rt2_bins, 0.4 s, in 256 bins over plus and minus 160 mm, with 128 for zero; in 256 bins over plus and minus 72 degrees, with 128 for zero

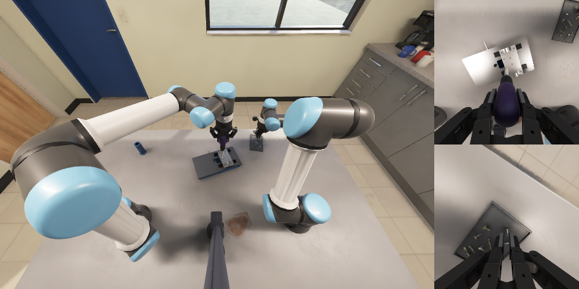R 604 -320 803, -1 1 -100, 49 -87 -1, 8. L 389 -39 1031, 0 0 -100, 0 -100 0, 34. Camera -86 -1 1616, 60 -1 -80, -1 -100 0

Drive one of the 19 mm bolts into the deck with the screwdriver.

0 128 128 126 128 128 128 228 128 128 128 128 128 128 182
